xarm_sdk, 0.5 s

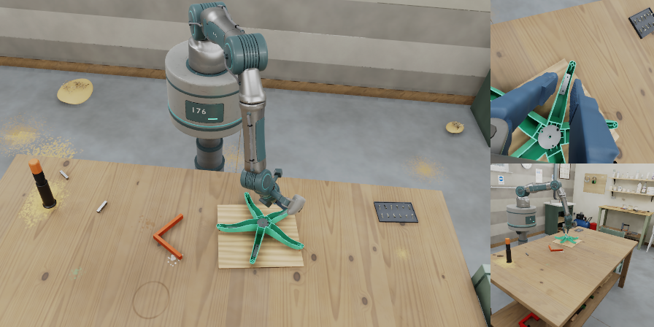R 468 323 87, -34 44 -83, 69 72 10, 26. Base. Camera 1497 188 1283, -71 -1 -70, -7 100 6
arm.set_servo_cartesian([467.9, 322.8, 87.2, 172.8, -33.0, 140.2])
arm.set_gripper_position(246)
base.move(0.0, 0.0, 0.0)

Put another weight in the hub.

arm.set_servo_cartesian([467.5, 294.8, 101.3, 174.7, -37.3, 131.9])
